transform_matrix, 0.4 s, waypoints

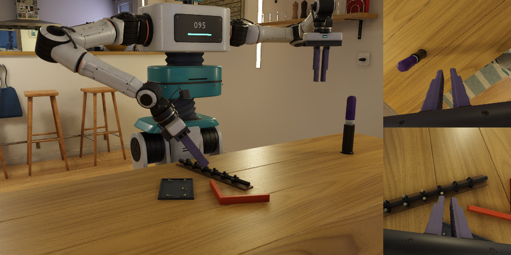R 396 -145 60, 17 58 -80, 96 -29 0, 13. L 359 400 286, 0 0 -100, -50 -87 0, 15. Base. Camera 1261 -707 379, -84 51 -20, 52 86 0
right matrix: 0.227 0.958 0.173 0.396 0.762 -0.286 0.581 -0.145 0.606 0.000 -0.795 0.060; gripper: 0.013
left matrix: 0.866 -0.499 0.003 0.359 -0.499 -0.866 0.001 0.400 0.002 -0.002 -1.000 0.286; gripper: 0.015
base: 0.000 0.000 0.000

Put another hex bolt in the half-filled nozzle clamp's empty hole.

right matrix: 0.421 0.856 0.300 0.433 0.692 -0.517 0.504 -0.222 0.587 -0.004 -0.810 0.064
left matrix: 0.866 -0.500 0.003 0.359 -0.500 -0.866 0.002 0.399 0.002 -0.003 -1.000 0.286
